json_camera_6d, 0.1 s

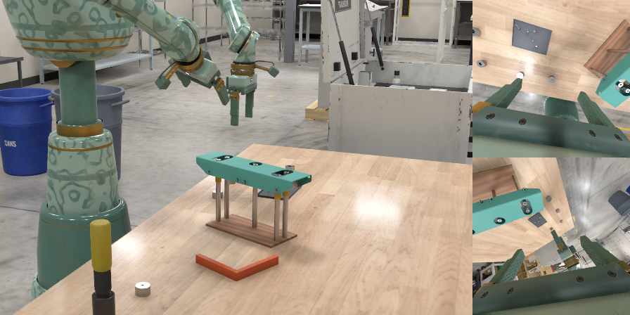R -75 -163 1678, 23 46 86, -80 -40 44, 110. L 16 -113 1928, -3 96 27, -34 24 -91, 110. Base. Camera 635, 1 -97 -26
{"right": {"position": [-0.075, -0.163, 1.678], "rotation": [-0.548, 0.788, -0.281, -0.804, -0.404, 0.436], "gripper": 0.110}, "left": {"position": [0.016, -0.113, 1.928], "rotation": [0.941, 0.114, -0.320, -0.338, 0.241, -0.910], "gripper": 0.110}, "base": [0.000, 0.000, 0.000]}

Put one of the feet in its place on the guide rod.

{"right": {"position": [-0.039, -0.157, 1.653], "rotation": [-0.793, 0.597, 0.120, -0.431, -0.690, 0.582], "gripper": 0.110}, "left": {"position": [0.016, -0.113, 1.928], "rotation": [0.941, 0.114, -0.320, -0.338, 0.241, -0.910], "gripper": 0.110}, "base": [0.000, 0.000, 0.000]}
